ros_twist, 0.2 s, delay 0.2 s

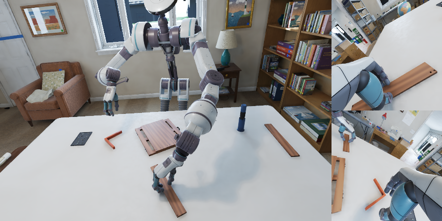R 556 -253 176, 0 0 -100, 100 0 0, 47, tips 21 24 153, 30 91 154, 6 91 154. L 931 219 25, 0 -1 -100, -69 73 0, 24, tips 22 -38 151, 30 -81 153, 6 -85 154. Base. Camera 1479 453 760, -82 -29 -49, -29 95 -9

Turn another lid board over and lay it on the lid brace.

right_twist: {linear: {x: 0.000, y: 0.000, z: 0.000}, angular: {x: 0.00, y: 0.00, z: 0.00}}
right_gripper: {position: 0.047}
right_thumb: {thumb_x: 0.000, thumb_y: 0.000, thumb_z: 0.000}
right_index: {index_x: 0.000, index_y: 0.000, index_z: 0.000}
right_middle: {middle_x: 0.000, middle_y: 0.000, middle_z: 0.000}
left_twist: {linear: {x: -0.001, y: -0.001, z: 0.068}, angular: {x: 0.00, y: 0.00, z: 0.00}}
left_gripper: {position: 0.010}
left_thumb: {thumb_x: 0.000, thumb_y: 0.000, thumb_z: 0.000}
left_index: {index_x: 0.000, index_y: 0.000, index_z: 0.000}
left_middle: {middle_x: 0.000, middle_y: 0.000, middle_z: 0.000}
cmd_vel: {linear: {x: 0.000, y: 0.000}, angular: {z: 0.00}}
